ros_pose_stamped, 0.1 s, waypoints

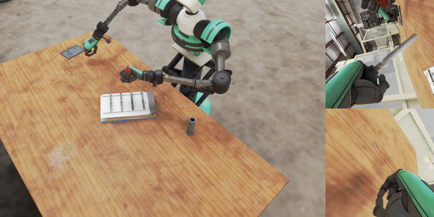R 545 -452 28, -1 -21 -98, 100 -2 -1, 0, tips 18 39 106, 19 52 108, 6 44 66, -10 42 59, -21 40 54. L 625 21 172, 92 -24 -31, 15 95 -28, 0, tips 35 -64 103, 20 -38 68, 6 -36 68, -9 -33 63, -22 -31 61. Base. Camera 1183 938 1115, -48 -48 -74, -75 66 6
right_pose: {position: {x: 0.5446, y: -0.4524, z: 0.0285}, orientation: {x: 0.709, y: 0.697, z: -0.078, w: 0.071}}
right_gripper: {position: 0.0000}
right_thumb: {thumb_x: 0.0181, thumb_y: 0.0392, thumb_z: 0.1061}
right_index: {index_x: 0.0191, index_y: 0.0519, index_z: 0.1079}
right_middle: {middle_x: 0.0063, middle_y: 0.0443, middle_z: 0.0660}
right_ring: {ring_x: -0.0100, ring_y: 0.0418, ring_z: 0.0589}
right_little: {little_x: -0.0214, little_y: 0.0404, little_z: 0.0535}
left_pose: {position: {x: 0.6253, y: 0.0210, z: 0.1716}, orientation: {x: -0.019, y: 0.810, z: -0.161, w: 0.564}}
left_gripper: {position: 0.0000}
left_thumb: {thumb_x: 0.0353, thumb_y: -0.0639, thumb_z: 0.1029}
left_index: {index_x: 0.0200, index_y: -0.0378, index_z: 0.0675}
left_middle: {middle_x: 0.0056, middle_y: -0.0363, middle_z: 0.0677}
left_ring: {ring_x: -0.0086, ring_y: -0.0326, ring_z: 0.0634}
left_little: {little_x: -0.0220, little_y: -0.0308, little_z: 0.0609}
base: {forward: 0.0000, left: 0.0000, turn_left: 0.000}

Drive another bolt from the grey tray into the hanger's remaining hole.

right_pose: {position: {x: 0.5430, y: -0.4429, z: 0.0277}, orientation: {x: 0.649, y: 0.753, z: -0.075, w: 0.080}}
right_thumb: {thumb_x: 0.0178, thumb_y: 0.0416, thumb_z: 0.1049}
right_index: {index_x: 0.0200, index_y: 0.0485, index_z: 0.1061}
right_ring: {ring_x: -0.0102, ring_y: 0.0414, ring_z: 0.0596}
right_little: {little_x: -0.0211, little_y: 0.0404, little_z: 0.0535}
left_pose: {position: {x: 0.6283, y: 0.0036, z: 0.1666}, orientation: {x: -0.037, y: 0.819, z: -0.168, w: 0.547}}
left_thumb: {thumb_x: 0.0347, thumb_y: -0.0653, thumb_z: 0.1021}
left_index: {index_x: 0.0209, index_y: -0.0453, index_z: 0.0552}
left_middle: {middle_x: 0.0053, middle_y: -0.0458, middle_z: 0.0583}
left_ring: {ring_x: -0.0101, ring_y: -0.0415, ring_z: 0.0550}
left_little: {little_x: -0.0211, little_y: -0.0398, little_z: 0.0479}
